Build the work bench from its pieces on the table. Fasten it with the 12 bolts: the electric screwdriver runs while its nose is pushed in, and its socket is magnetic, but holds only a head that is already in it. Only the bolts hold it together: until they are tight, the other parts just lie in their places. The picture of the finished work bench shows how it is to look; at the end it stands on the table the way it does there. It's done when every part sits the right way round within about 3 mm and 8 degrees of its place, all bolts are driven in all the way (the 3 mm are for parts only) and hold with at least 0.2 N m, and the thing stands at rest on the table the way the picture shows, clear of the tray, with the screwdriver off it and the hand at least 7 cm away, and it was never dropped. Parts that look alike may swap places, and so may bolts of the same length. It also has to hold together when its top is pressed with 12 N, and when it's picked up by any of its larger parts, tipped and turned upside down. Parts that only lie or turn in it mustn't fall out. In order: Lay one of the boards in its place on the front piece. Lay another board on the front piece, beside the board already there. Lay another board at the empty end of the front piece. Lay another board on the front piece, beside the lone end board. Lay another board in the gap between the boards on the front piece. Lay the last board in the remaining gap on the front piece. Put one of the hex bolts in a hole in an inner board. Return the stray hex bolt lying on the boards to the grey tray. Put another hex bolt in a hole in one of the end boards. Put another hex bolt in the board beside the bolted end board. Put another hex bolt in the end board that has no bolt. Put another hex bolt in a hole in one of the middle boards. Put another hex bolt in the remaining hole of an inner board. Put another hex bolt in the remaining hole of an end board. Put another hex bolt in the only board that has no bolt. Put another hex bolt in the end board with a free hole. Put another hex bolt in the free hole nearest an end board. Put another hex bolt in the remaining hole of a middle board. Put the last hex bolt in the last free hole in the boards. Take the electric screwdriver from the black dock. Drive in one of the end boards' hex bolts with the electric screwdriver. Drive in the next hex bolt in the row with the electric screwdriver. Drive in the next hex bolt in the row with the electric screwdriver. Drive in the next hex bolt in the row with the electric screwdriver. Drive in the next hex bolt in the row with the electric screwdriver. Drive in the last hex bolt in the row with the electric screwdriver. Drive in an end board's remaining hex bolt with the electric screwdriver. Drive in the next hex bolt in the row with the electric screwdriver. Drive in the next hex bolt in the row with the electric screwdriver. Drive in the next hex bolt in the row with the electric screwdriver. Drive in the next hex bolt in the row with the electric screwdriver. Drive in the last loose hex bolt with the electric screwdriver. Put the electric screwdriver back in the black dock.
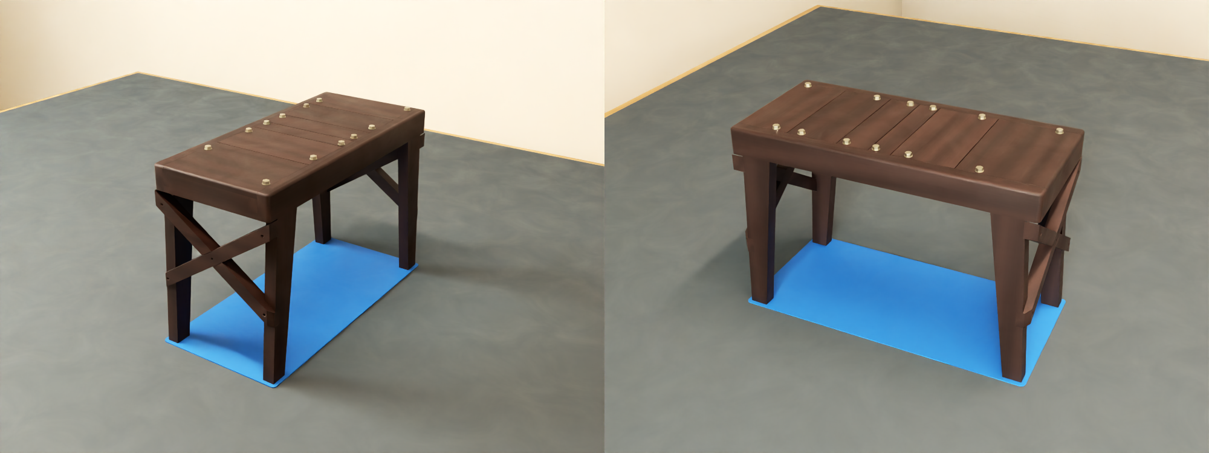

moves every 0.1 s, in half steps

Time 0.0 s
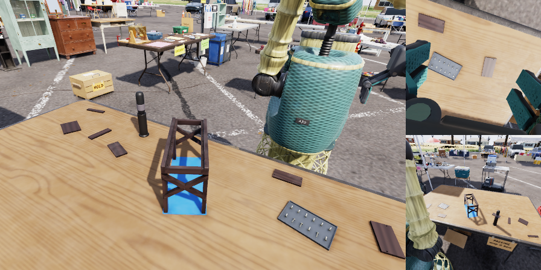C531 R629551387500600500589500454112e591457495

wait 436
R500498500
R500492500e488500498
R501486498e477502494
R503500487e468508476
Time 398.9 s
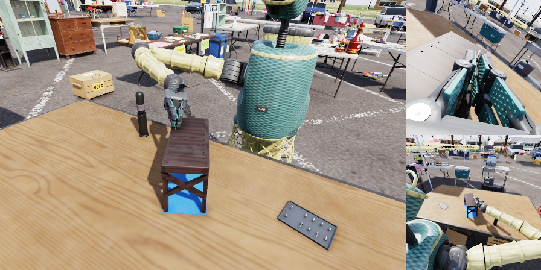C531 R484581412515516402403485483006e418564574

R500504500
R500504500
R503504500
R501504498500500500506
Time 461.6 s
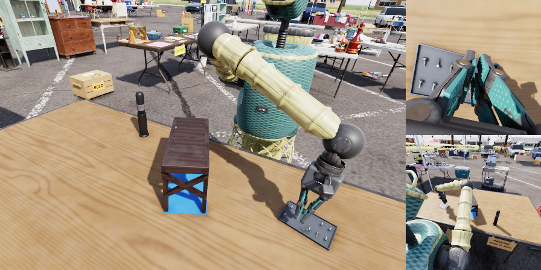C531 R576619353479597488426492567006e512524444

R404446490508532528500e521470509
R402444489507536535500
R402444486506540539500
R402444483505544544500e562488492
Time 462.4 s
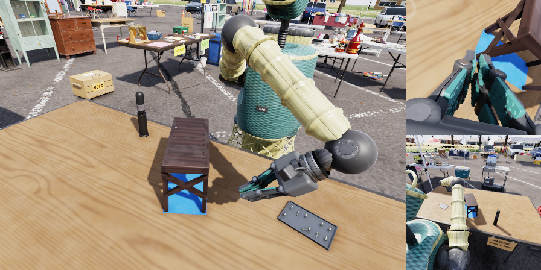C531 R534594346428567519492465593006e532519443

R404440490490534559500e551522483
R403444500487528559500
R401448509485524558500
R401454522485520555500e507500501
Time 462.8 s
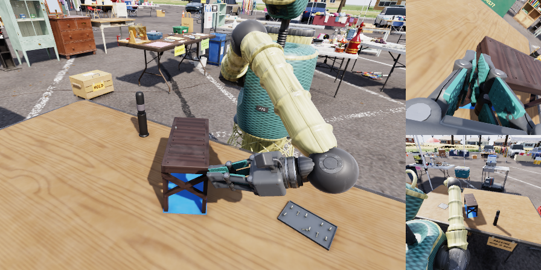C531 R513583347412536531524478594006e539522440

R404462537485514552500
R407472550487510547500e484474516
R413476558489508538500
R424488557493506528500
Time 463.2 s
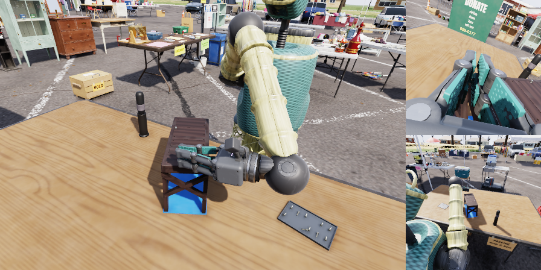C531 R493577358407510535535496594006e537517443

R439496551495504519500e476474519
R463508535497502510500
R484516516
R497514503
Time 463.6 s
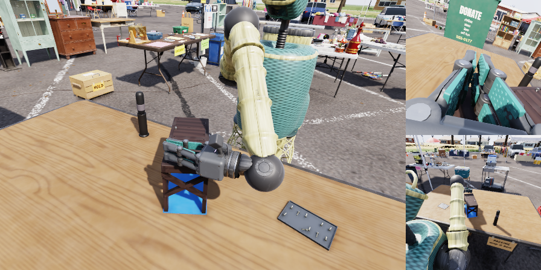C531 R486579364407505536536500593006e533513446

R500506500
hold
hold
hold
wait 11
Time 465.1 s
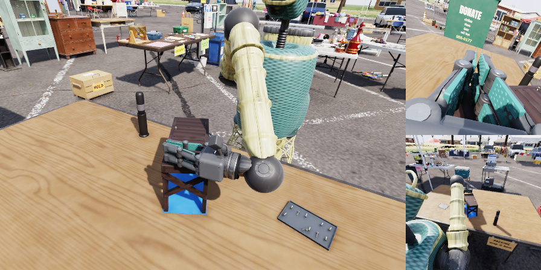C531 R486579364407505536536500593006e533514446

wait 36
R500504500499500502500
R500506500497500500500
R500508500
R500506500
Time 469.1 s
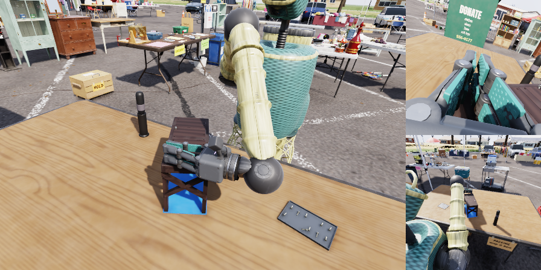C531 R486580364407505536536501593006e533514445

R500504500499500502500
R500504500
hold
R500502500
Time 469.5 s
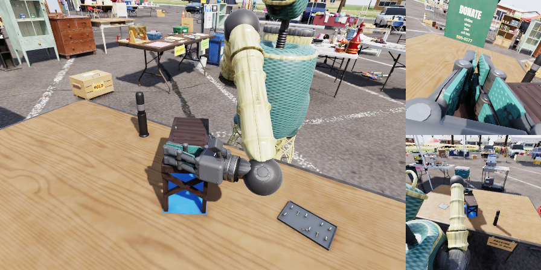C531 R486581364407505536536502593006e533515445

R500504500
hold
R500504500
R500504500
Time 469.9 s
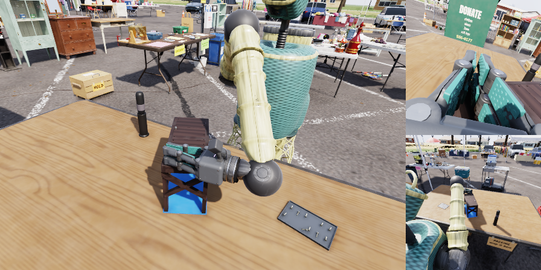C531 R486582364407505536536502593006e533515445

R500506500
R500504500500500500514
R498502499500500500505
hold
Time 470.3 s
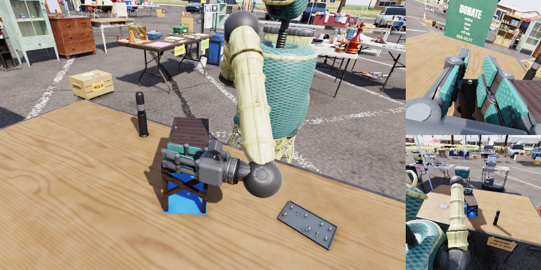C531 R486583364407505536536502593018e533516444

hold
hold
hold
hold
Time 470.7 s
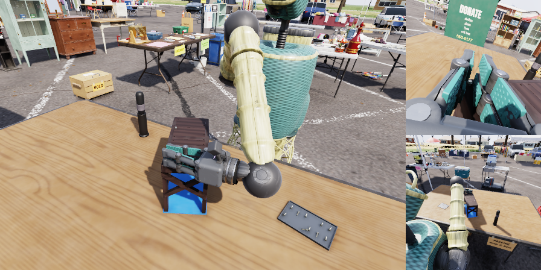C531 R486583364407505536536502593011e533516444

hold
hold
hold
hold
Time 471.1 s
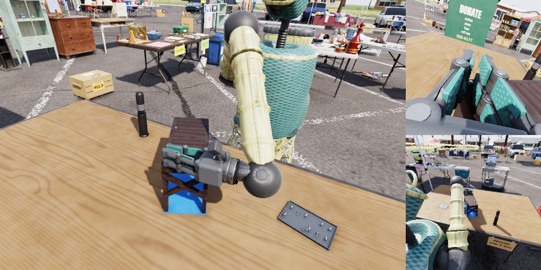C531 R486583364407505536536502593011e533516444

hold
hold
hold
hold
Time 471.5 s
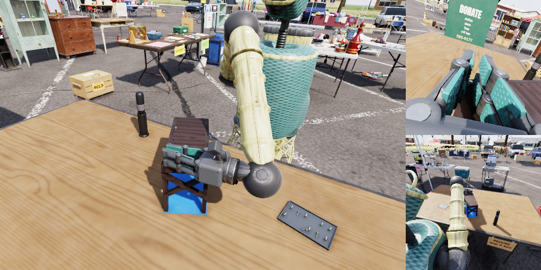C531 R486583364407505536536502593011e533516444

hold
hold
hold
hold
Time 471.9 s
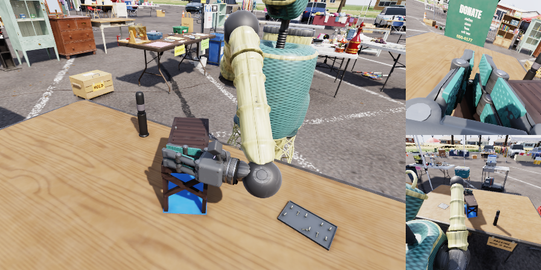C531 R486583364407505536536502593011e533516444

hold
hold
hold
hold
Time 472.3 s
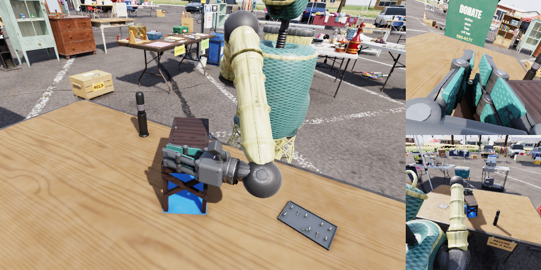C531 R486583364407505536536502593011e533516444

hold
hold
hold
hold
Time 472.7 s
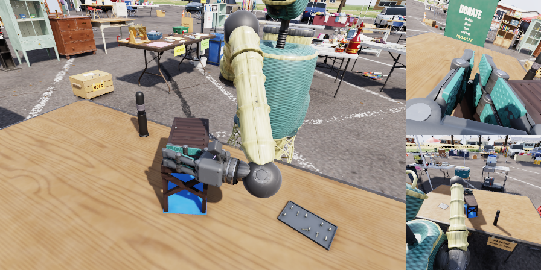C531 R486583364407505536536502593011e533516444

hold
hold
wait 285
R502498501
R502492501
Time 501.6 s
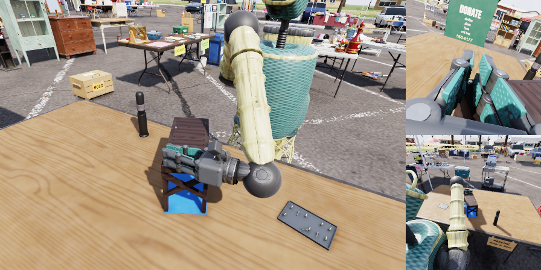C531 R486583364407505536536502593011e533516444

R504482501e496490507
R520474501496500499500
R540470502490500497500
R567470504481502492500
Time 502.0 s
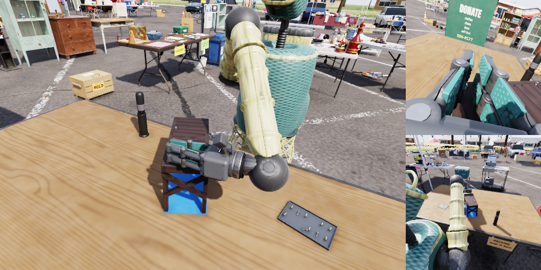C531 R489579364407507536536504593011e535512446

R589474506471506488500e520470517
R599484507459510484500
R601494504449516481500
R602504502443522478500e508480515
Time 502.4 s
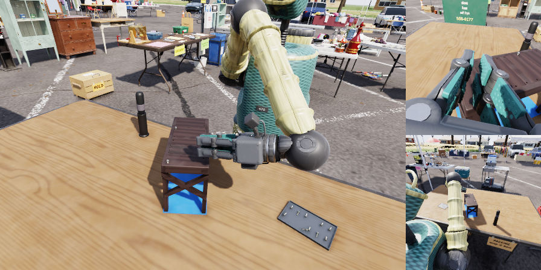C531 R510575365411528537544527586011e539506450

R600514502440526476500
R591528503442530475500
R587536505444534474500e487488510
R583542504448538472500
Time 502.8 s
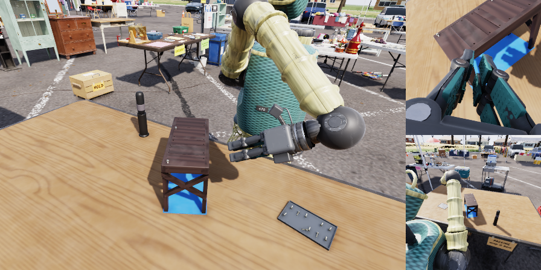C531 R531580366426558535566549557011e539502453

R576544503451544472500
R573548503453548472500
R571552502456550471500e467494509
R571554502460552470500
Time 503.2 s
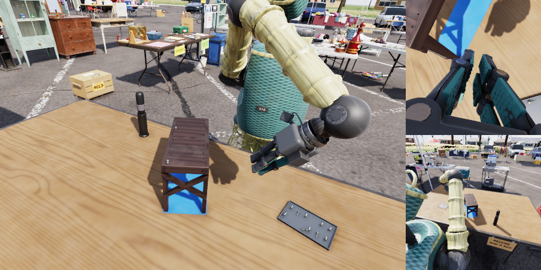C531 R547590366451582530587547514011e535501455

R573556503464554468500
R580556504470556467500
R584558505476558467500
R586562504481556466500e466510497
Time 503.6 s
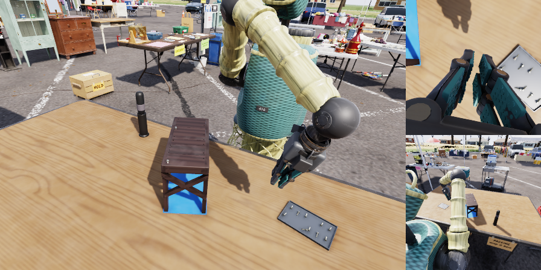C531 R564602367483596524592524468011e530500456

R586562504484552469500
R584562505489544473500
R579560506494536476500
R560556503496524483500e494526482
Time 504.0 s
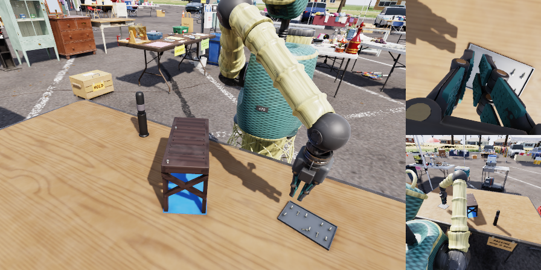C531 R582615368508598517579504439011e528503453

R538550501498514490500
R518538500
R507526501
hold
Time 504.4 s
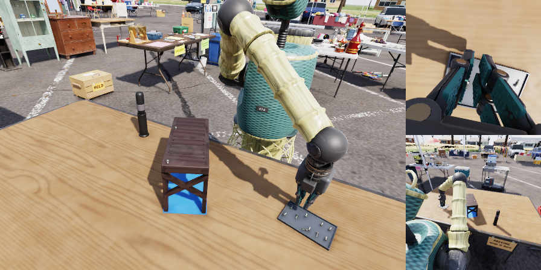C531 R587623369513598516575501434011e528507450

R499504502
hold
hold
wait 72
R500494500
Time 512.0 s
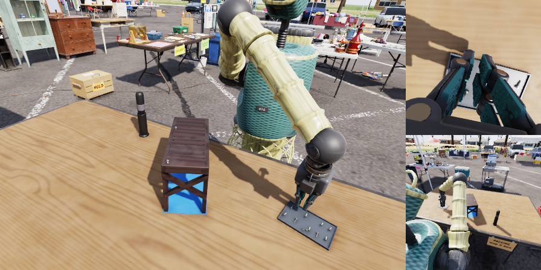C531 R587624369513598516575500434011e528507450

R502486501
R502474501495500503500
R503464503489500509500
R506460505486500514500
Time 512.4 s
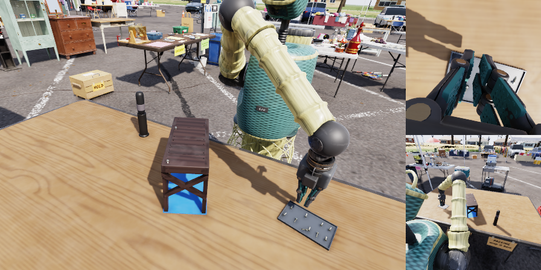C531 R587619369510599512575500434011e530503454

R508464506482500516500
R505474504483500514500
R503482503489500509500e526474522
R503492500496500505500
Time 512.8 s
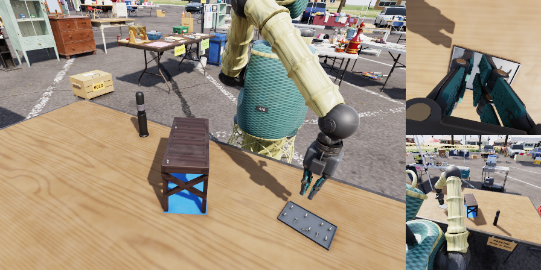C531 R589613370501600501575500434011e539494460

R498498499499500502500
R500498500
hold
hold
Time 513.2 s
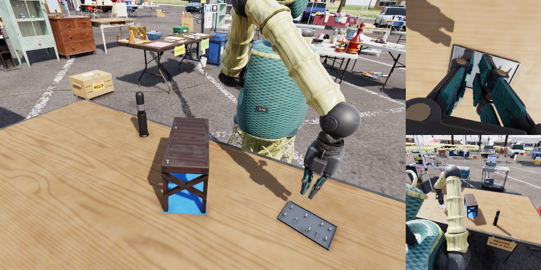C531 R589613370500600500575500434011e539493461

hold
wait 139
R497502497
R494506492500498500500
R487514484501494498500
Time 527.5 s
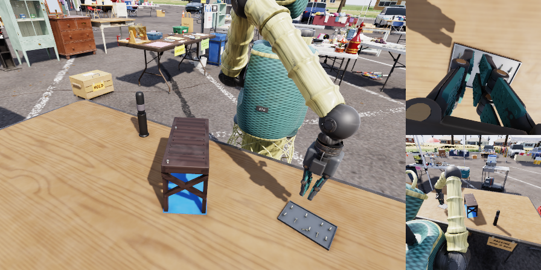C531 R588614369500600500576500435011e539494460

R481528476503488497500
R478540474504486498500
R482544475504488498500
R490538484501492498500e484532476
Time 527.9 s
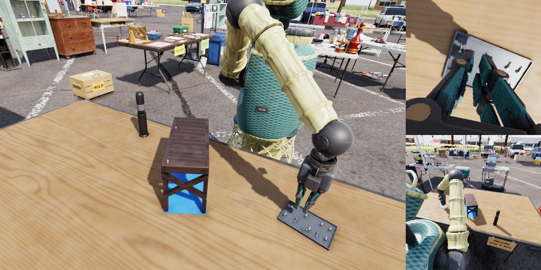C531 R584622363502600503582501442011e535502454

R494528495
R497516500
R502506501
hold
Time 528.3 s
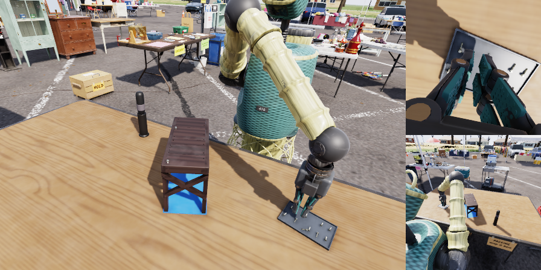C531 R583625363502600503582500443011e534504452

hold
hold
hold
hold
hold
hold
hold
hold
hold
hold
hold
hold
hold
R500500500
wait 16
R500502500
R500506500
R502514501
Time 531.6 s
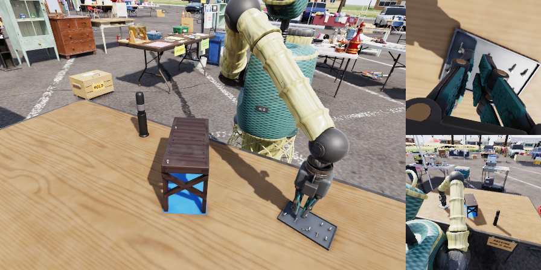C531 R583626363502600503582500443011e534505452

R502522501
R502524501
R500520500
R500514500
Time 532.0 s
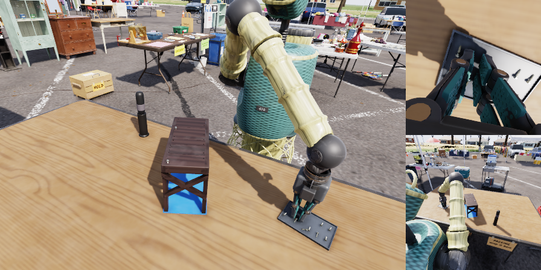C531 R583631363502600503582500443011e535507450

R499510502
R499506502
hold
R500502500500500500494
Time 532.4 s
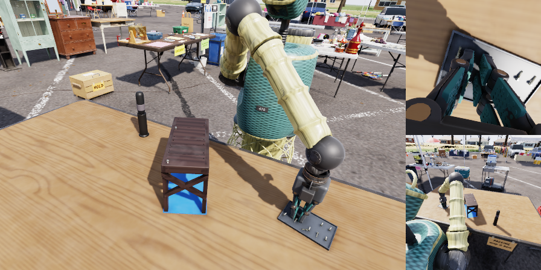C531 R583632363502600503582500443011e535507450

R500502500500500500494
R500502500500500500493
hold
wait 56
R500500500
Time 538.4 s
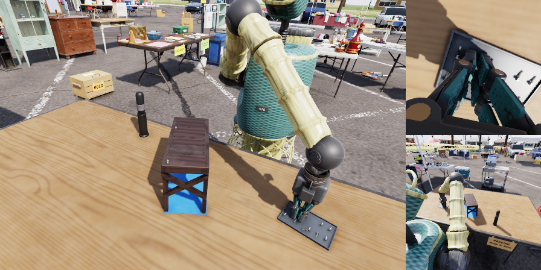C531 R583632363502600503582500443006e535507450

R500492500
R497482500
R487466503500502497500e478486513
R475456508501504493500
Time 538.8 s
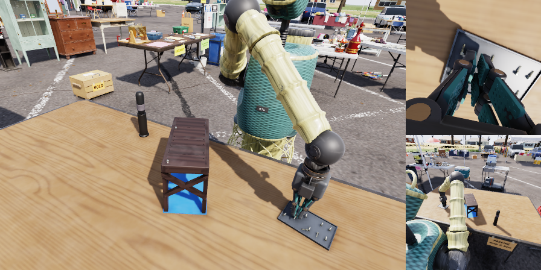C531 R581627364503600502581499442006e533505451

R458446509502508488500
R446440512503512481500
R437434513503518471500e380488541
R430430515507522464500
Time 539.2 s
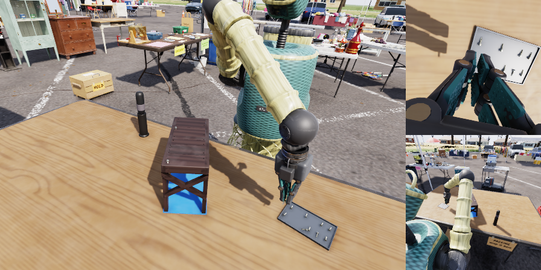C531 R569613366520598503573487433006e515500459

R429426516509524458500
R430422515513526453500
R432420513517528449500e354544553
R429422514519528446500
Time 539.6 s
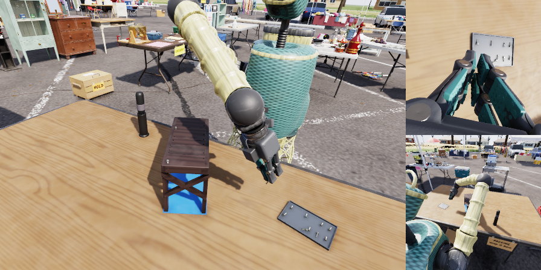C531 R555596369552585504551473419006e485505470

R425426515520528444500
R422430516523526444500
R416438516528522445500
R409450515528518448500e407580540
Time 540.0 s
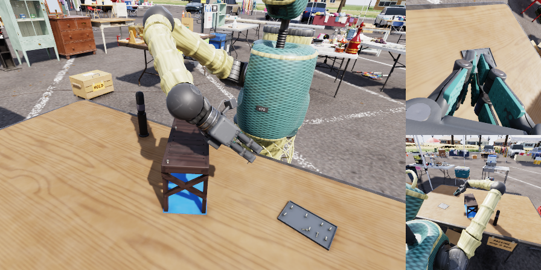C531 R537582373582557505524474406006e461517481

R401460516527514452500
R398472519524512455500
R399482518522508461500
R406492516517504470500
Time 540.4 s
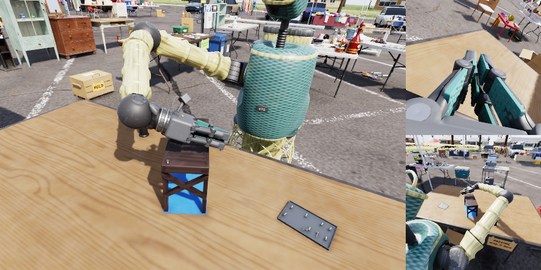C531 R515576377595530505509485402006e445532490

R423502511513502482500e469544518
R445508509509502489500
R473516504
R493516499
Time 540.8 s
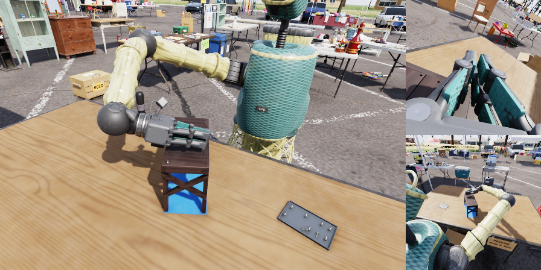C531 R505578378597523505507490401006e440538493

R503510500
hold
R500500500
hold
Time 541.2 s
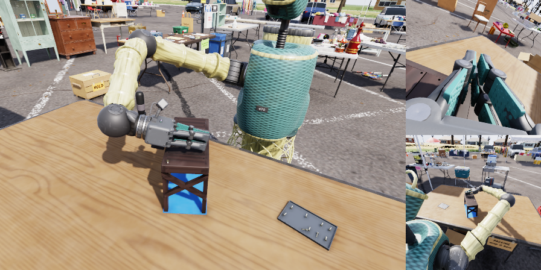C531 R505579378597523505507490401006e440539492

hold
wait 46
R502502501
R502504501
R502506501
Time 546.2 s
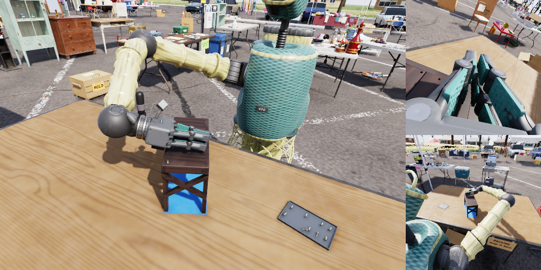C531 R505580378597523505507490401006e440539492

R500506500
R501506498
R501504498
hold
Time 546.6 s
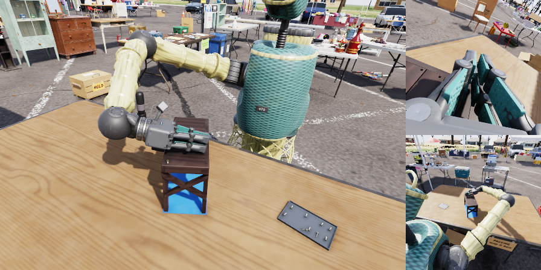C531 R505581378597523505508490401006e440540492

R502504501
hold
R500500500
hold
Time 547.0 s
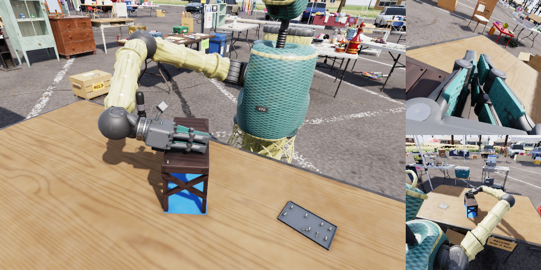C531 R505581378597523505507489401006e440540492

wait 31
R503500500
hold
R503502500
hold
R503504500
R503506500
R501500498
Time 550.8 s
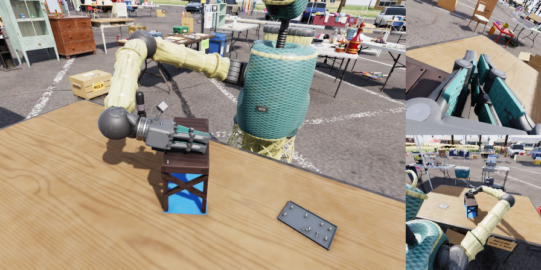C531 R505581378597523505507489401006e440540492

hold
hold
hold
R502498501
hold
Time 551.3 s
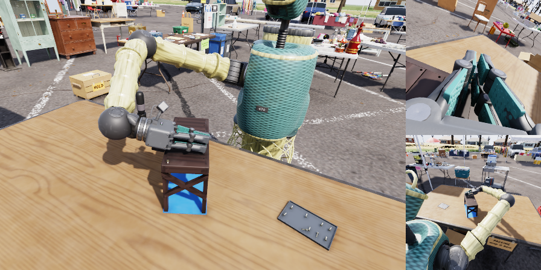C531 R505581378597523505507490401006e440539492

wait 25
R501502498
hold
R502502501
R502502501
